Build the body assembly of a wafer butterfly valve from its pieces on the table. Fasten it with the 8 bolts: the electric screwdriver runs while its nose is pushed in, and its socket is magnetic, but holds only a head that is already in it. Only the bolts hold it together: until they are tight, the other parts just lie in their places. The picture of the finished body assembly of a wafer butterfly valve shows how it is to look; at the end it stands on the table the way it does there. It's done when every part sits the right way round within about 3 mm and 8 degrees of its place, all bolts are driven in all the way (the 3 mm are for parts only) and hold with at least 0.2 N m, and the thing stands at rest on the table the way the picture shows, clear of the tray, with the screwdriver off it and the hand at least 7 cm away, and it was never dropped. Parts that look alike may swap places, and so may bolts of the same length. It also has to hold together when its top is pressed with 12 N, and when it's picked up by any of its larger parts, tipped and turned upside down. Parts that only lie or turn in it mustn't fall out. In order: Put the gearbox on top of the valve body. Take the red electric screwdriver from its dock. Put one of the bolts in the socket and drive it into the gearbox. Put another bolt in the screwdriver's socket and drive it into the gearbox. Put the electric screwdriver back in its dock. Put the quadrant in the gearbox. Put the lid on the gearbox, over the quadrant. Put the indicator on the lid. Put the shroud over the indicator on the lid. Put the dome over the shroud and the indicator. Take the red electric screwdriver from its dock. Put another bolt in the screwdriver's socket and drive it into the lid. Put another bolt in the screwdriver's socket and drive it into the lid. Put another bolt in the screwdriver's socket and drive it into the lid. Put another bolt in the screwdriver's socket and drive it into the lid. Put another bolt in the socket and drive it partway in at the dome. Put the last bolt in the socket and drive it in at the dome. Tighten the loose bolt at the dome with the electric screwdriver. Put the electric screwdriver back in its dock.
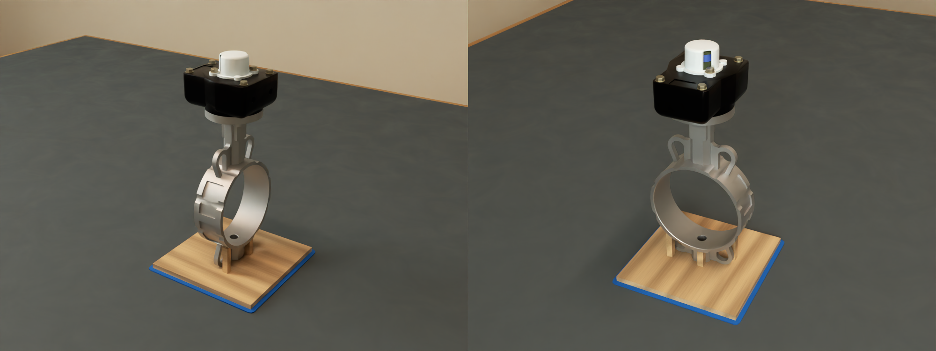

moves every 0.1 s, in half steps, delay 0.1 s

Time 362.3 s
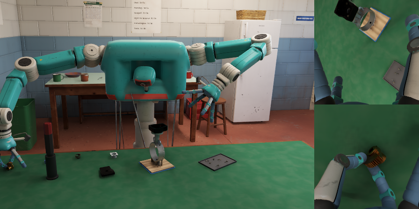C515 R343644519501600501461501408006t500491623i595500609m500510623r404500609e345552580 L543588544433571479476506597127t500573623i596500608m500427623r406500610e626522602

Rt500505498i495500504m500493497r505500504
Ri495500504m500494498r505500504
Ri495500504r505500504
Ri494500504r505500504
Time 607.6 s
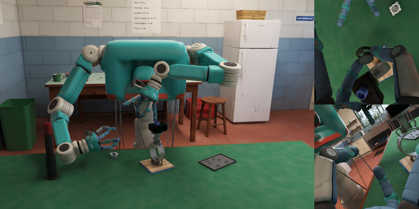C515 R454617537589475539529595494035t500476623i596500609m500524623r404500609e382600578 L482592538458587473445500584020t500516623i590500614m500483623r411500614e577550553

L534476488525484479500
L532482486525484479500
L532488486524484477500
L532490486524484477500
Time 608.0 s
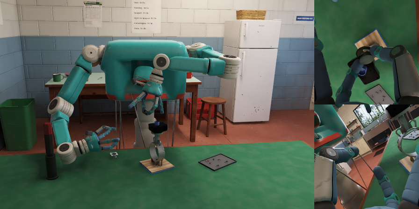C515 R454617537589475539529595494035t500476623i596500609m500524623r404500609e382600578 L489588535474596486435494576020t500516623i590500614m500483623r411500614e575542552

L532494486525484479500
L532496486523484480500
L532498486523484480500
L530502489523484480500
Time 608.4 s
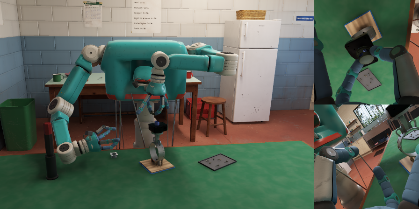C515 R454617537589475539529595494035t500476623i596500609m500524623r404500609e382600578 L497588532490600502426492566020t500516623i590500614m500483623r411500614e572539550

L521516492516490485500
L510526498507496493500
L502518502502498498500
L500504502
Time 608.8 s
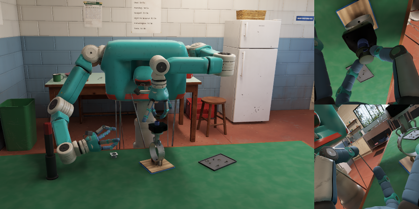C515 R454617537589475539529595494035t500476623i596500609m500524623r404500609e382600578 L501592531499599511421492560020t500516623i590500614m500483623r411500614e569539550

L500498502500500500500
hold
hold
hold
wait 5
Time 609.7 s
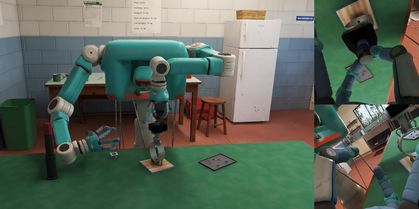C515 R454617537589475539529595494035t500476623i596500609m500524623r404500609e382600578 L501592531499599512421492560020t500516623i590500614m500483623r411500614e569540550

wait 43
L498498502
L496502503500498498500
L496506503
L498504500
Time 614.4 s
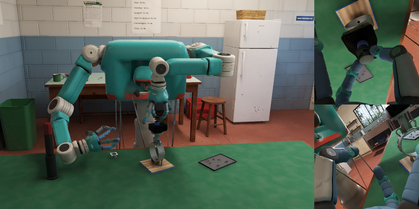C515 R454617537589475539529595494035t500476623i596500609m500524623r404500609e382600578 L500593531500599512420493560020t500516623i590500614m500483623r411500614e568540550

L500502500500500498500
L498500500501500496500
L496500501501500496500
L496500501503500495500
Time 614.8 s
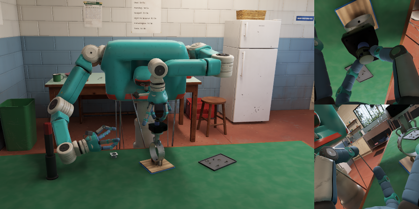C515 R454617537589475539529595494035t500476623i596500609m500524623r404500609e382600578 L500594531502599512420494559020t500516623i590500614m500483623r411500614e567541550

L498500498506500491500
L497500496510500488500
L496498499512500486500
L496498501512500486500
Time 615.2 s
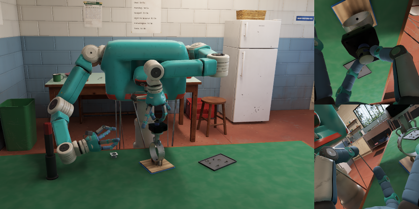C515 R454617537589475539529595494035t500476623i596500609m500524623r404500609e382600578 L500595530510598519419497559020t500516623i590500614m500483623r411500614e561540549

L498498500512500486500
L498498500512500486500e463490498
L498498500508500488500
hold
